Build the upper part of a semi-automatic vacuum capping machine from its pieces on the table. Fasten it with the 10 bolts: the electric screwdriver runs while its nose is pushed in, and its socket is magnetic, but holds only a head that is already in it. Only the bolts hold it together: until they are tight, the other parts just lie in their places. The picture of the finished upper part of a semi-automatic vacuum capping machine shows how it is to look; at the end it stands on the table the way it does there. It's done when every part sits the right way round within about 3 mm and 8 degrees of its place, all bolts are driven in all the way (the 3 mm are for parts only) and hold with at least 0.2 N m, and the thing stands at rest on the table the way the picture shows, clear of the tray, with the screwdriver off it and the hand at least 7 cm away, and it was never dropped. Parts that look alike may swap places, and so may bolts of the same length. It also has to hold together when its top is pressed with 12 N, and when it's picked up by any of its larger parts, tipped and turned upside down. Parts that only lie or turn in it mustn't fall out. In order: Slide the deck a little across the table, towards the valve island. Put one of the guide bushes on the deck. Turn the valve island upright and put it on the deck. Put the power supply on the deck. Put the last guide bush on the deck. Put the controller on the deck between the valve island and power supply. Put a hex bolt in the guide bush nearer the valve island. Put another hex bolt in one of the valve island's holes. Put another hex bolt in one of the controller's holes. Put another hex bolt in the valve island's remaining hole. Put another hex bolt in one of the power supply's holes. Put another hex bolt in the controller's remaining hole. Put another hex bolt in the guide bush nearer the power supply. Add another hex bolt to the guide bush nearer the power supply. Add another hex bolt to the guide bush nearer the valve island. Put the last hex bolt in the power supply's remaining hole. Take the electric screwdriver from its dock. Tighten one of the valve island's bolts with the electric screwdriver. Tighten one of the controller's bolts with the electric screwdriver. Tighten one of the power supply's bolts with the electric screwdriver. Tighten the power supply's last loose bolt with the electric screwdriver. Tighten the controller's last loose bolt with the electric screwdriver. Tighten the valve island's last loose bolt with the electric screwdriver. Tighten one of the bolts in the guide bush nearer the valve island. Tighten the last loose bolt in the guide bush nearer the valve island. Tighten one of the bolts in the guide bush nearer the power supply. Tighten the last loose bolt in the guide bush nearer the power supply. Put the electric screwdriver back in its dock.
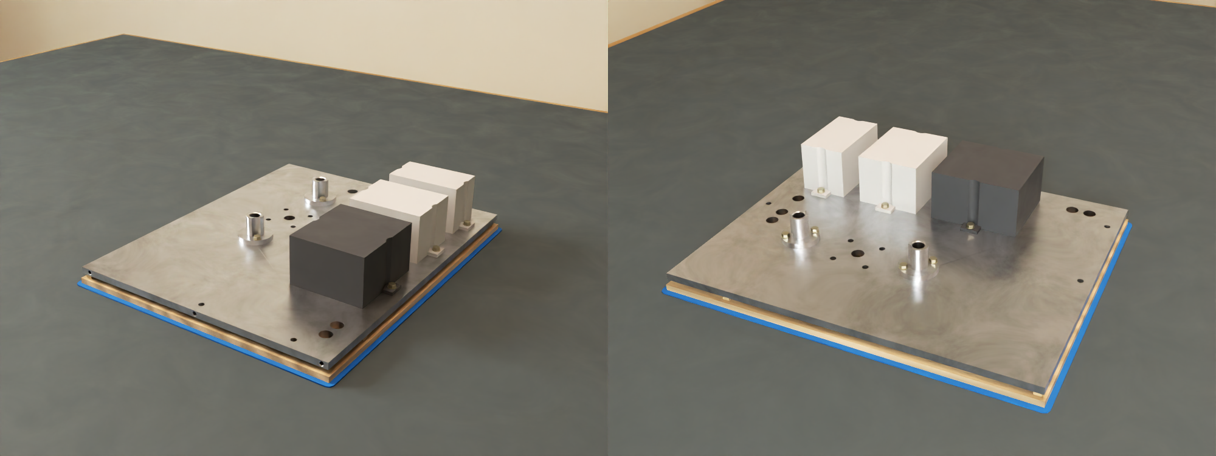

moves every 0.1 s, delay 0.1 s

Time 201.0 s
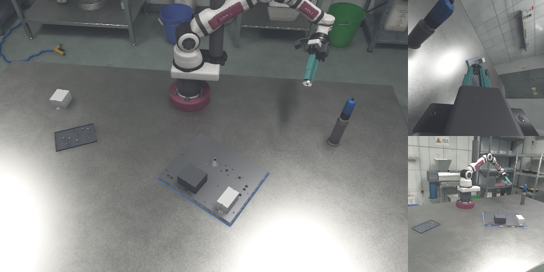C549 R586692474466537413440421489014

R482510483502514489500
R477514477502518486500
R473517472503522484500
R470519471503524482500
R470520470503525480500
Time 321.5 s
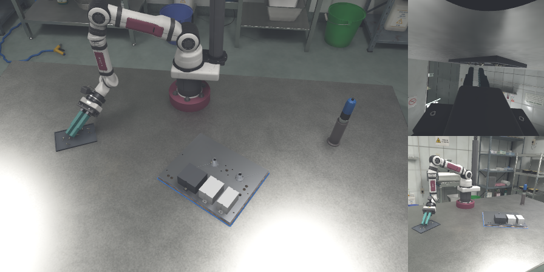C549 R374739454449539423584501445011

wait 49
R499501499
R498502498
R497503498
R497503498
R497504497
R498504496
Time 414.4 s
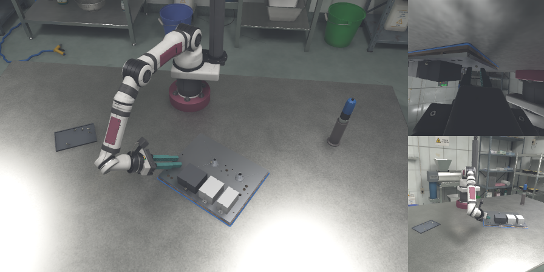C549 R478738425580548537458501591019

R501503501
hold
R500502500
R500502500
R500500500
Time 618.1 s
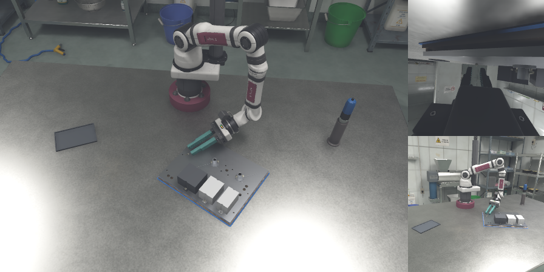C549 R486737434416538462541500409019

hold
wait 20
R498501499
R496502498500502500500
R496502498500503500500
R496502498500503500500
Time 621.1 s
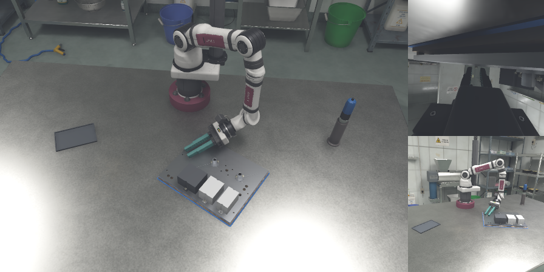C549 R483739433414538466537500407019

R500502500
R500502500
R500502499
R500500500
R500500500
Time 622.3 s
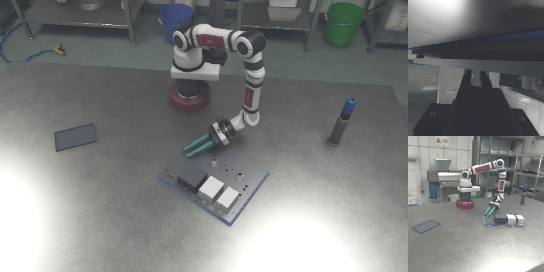C549 R483739433414538466537500407010

hold
hold
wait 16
R500499500
R500496501
R500490500
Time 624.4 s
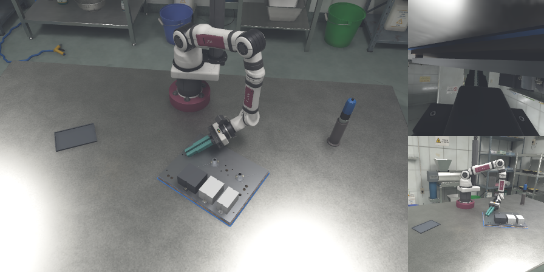C549 R483739432414538466537500407006

R500483496501500498500
R501478490503499496500
R504474482506496493500
R507475473508495490500
R510478464509494486500
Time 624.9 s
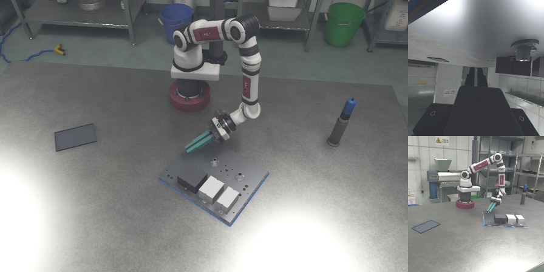C549 R485728426420549466541503409006

R512481458510492484500
R514484456511491483500
R515488455511491483500
R515491453511491482500
R515494453511491482500
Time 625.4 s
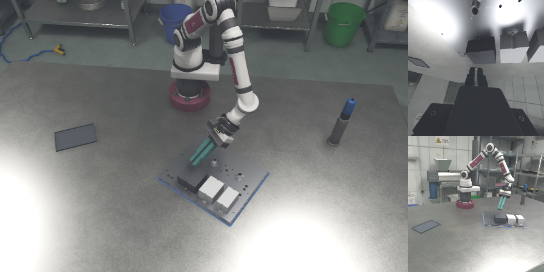C549 R493719401447580472556508418006

R516497454511491482500
R517501457511491481500
R517505461511491481500
R517509466511491482500
R517512474511491482500
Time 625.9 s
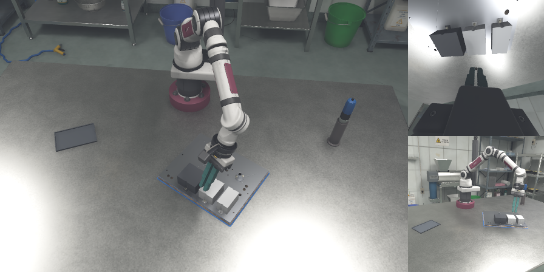C549 R501719380476596485569506428006

R516516481511492481500
R515520489511492481500
R513523495510493483500
R511525500508494487500
R509525503506496490500
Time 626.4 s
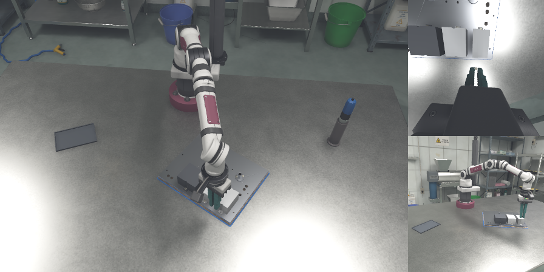C549 R508728373507600504579497439006

R507523504
R505519503501500498500
R503512502501500499500
R502506501
R501503501
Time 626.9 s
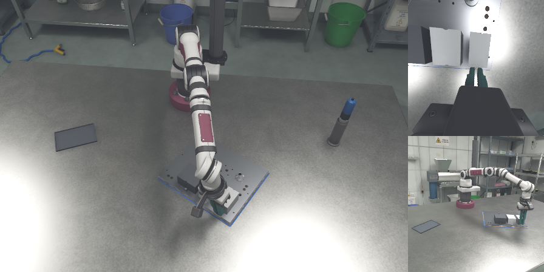C549 R511738375514599509581494441006

hold
hold
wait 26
R501501501
R502502502
hold
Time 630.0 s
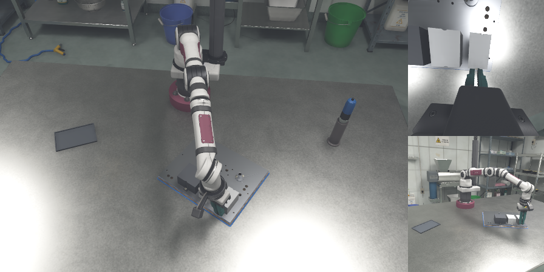C549 R512739375514599509581494441006

hold
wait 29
R500501500499500501500
R500502500498500502500
R500502500498500502500
R499502500
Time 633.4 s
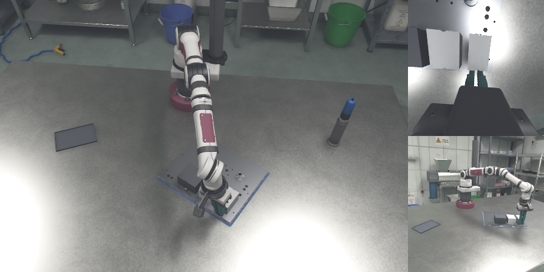C549 R512740375513599507581494441006

hold
R500502501
R500503501
R500503501500500500500
R500503501
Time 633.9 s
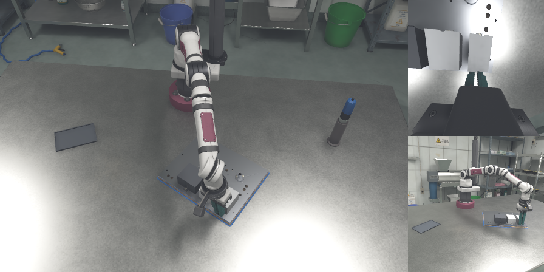C549 R512741375512599506581494441006

hold
R500501501500500500514
R500500501500500500505
R500500501
hold
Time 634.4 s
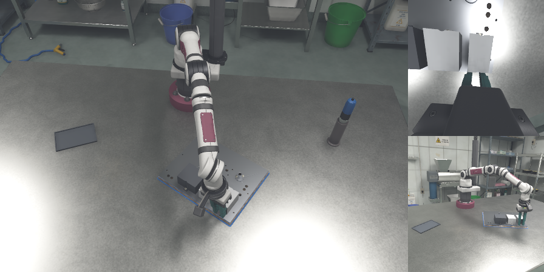C549 R512741376512599506581493441011

hold
hold
hold
hold
hold
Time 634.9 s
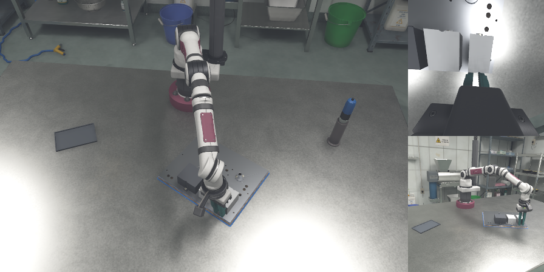C549 R512741376512599506581493441011

hold
hold
hold
hold
hold
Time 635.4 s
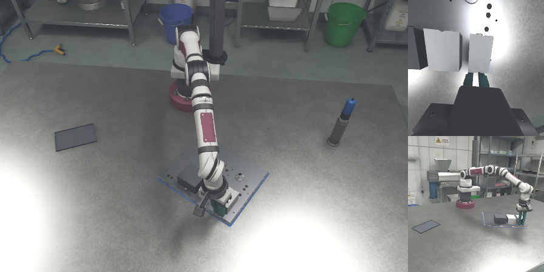C549 R512741376512599506581493441011

hold
hold
hold
hold
hold
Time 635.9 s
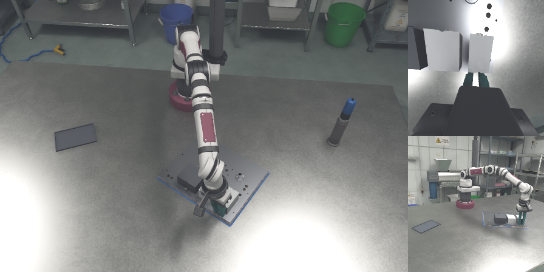C549 R512741376512599506581493441011

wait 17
R500500500500500500489
hold
hold
hold
hold
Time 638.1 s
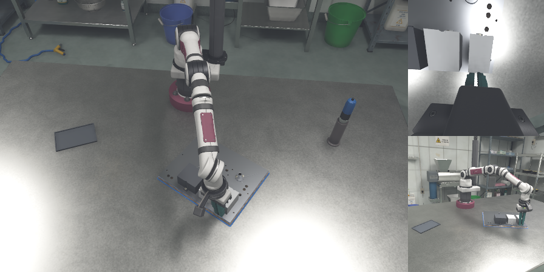C549 R512741376512599506581493441006

hold
hold
hold
hold
hold
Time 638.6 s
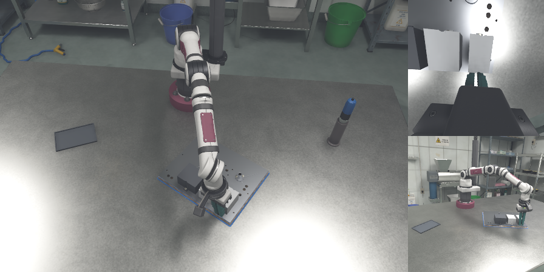C549 R512741376512599506581493441006

R500499500
R500497500
R500495500
R500494500
R501496500
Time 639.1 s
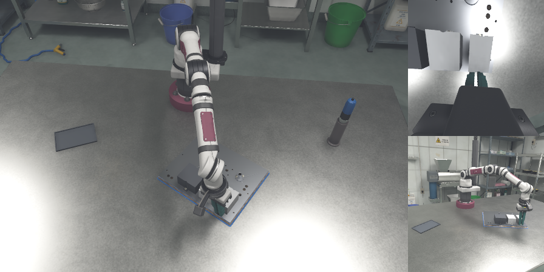C549 R512739376512599506581493441006

R500498500
hold
R500500500
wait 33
R499500500
hold
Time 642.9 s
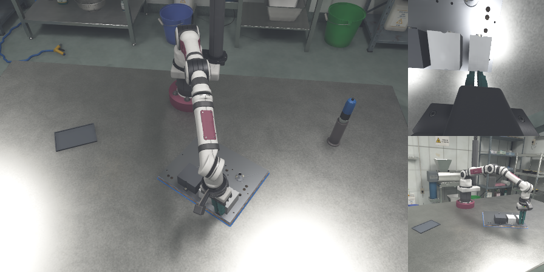C549 R512739376512599506581493441006

R499500501
hold
R500500500
hold
hold
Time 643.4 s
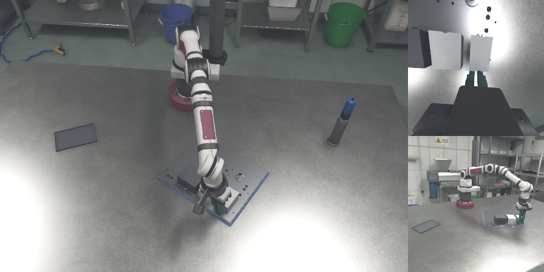C549 R511739376512599506581493441006

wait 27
R500501499
R500502499
R500503499
R500503500
R499503500
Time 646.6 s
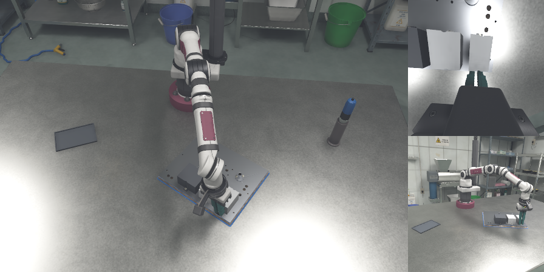C549 R511740376513599506581493441006

R499504500
R500500500
hold
hold
hold
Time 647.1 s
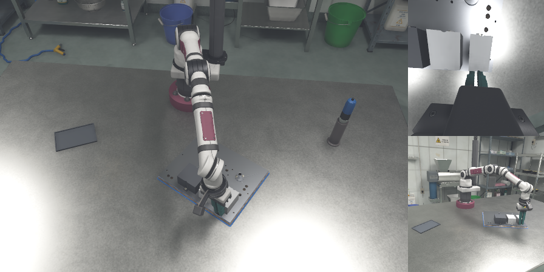C549 R511740376512599506581493441006

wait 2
R499500500
hold
R500501500
hold
R500502501
hold
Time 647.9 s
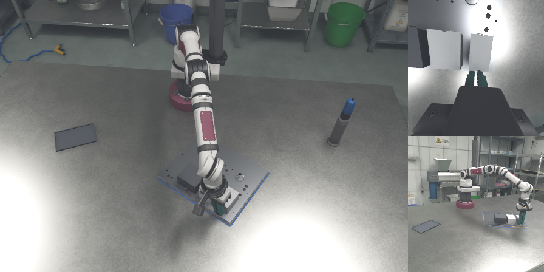C549 R511739376512599506581493441006

hold
R500502500
hold
R501502500
R501502501
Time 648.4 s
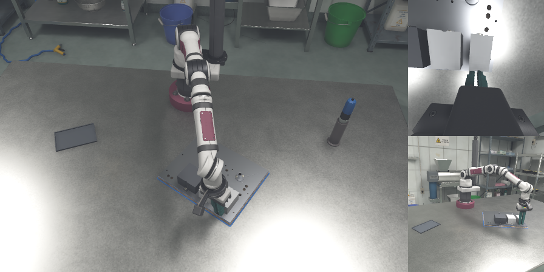C549 R511739376512599506581493441006

hold
R500503501
hold
R500504501
hold
hold
R500505501
hold
R500500500
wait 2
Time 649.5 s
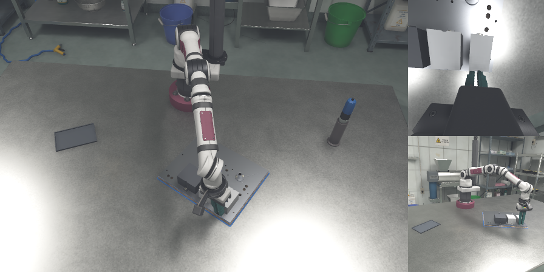C549 R511739376513599506581493441006

hold
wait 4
R500501501
hold
R501502501
hold
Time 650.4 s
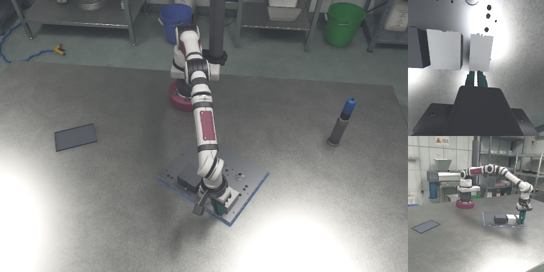C549 R511739376512599506581493441006

R500502501
hold
R499502500
R499502499
R500502499
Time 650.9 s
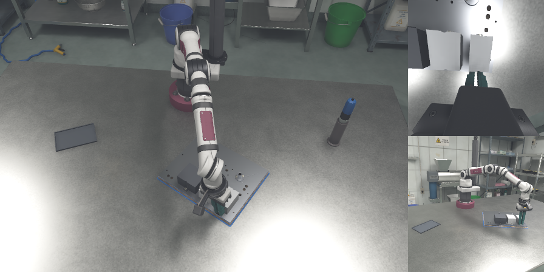C549 R511740376513599506581493441006

hold
R500500500
R500501500
hold
R500501500
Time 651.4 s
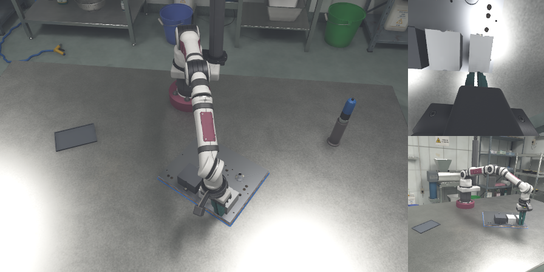C549 R512740376513599506581493441006

R500502500
hold
hold
hold
hold
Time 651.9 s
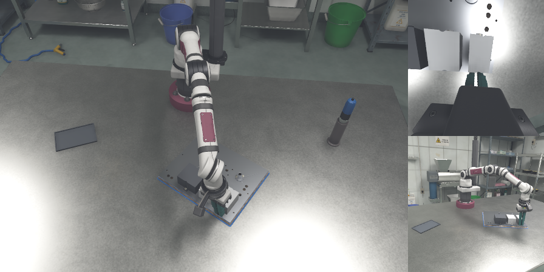C549 R512741376513599506581493441006

hold
R500500500500500500514
R500500500500500500505
hold
hold
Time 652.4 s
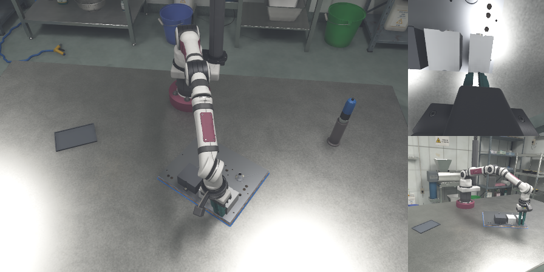C549 R512741376513599506581493441011

hold
hold
hold
hold
hold
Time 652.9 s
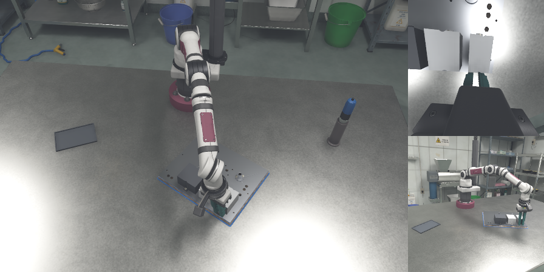C549 R512741376513599506581493441011

hold
hold
hold
hold
hold
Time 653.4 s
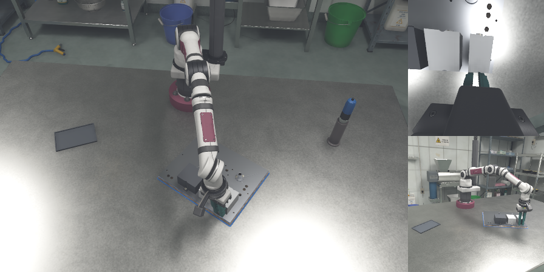C549 R512741376513599506581493441011

hold
hold
hold
hold
hold
